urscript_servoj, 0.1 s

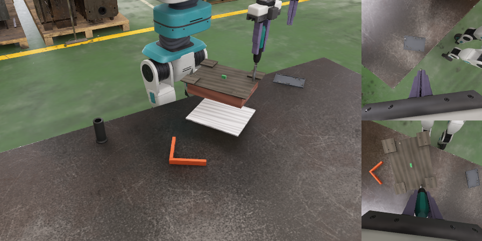R joints 103 12 -92 54 -80 98 -138, 584 -102 320, 0 0 -100, 0 100 0, 27. L joints 69 73 -55 110 -91 106 -15, 400 390 262, -1 1 -100, -76 -65 0, 2. Torso joints 404. Base. Camera 1230 -1032 802, -61 52 -59, 65 76 0
servoj([1.7946, 0.2082, -1.6130, 0.9341, -1.3972, 1.7044, -2.4120]) # right
rq_move(202) # right
servoj([1.1981, 1.2811, -0.9642, 1.9141, -1.5923, 1.8470, -0.2668]) # left
rq_move(252) # left
set_torso([0.404])
set_base([0.000, 0.000, 0.0000])

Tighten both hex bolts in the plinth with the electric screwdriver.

servoj([1.7909, 0.1996, -1.6153, 0.9186, -1.3991, 1.7014, -2.3932]) # right
rq_move(221) # right
servoj([1.1977, 1.2820, -0.9642, 1.9147, -1.5921, 1.8464, -0.2671]) # left
rq_move(255) # left
set_base([0.000, 0.000, -0.0004])
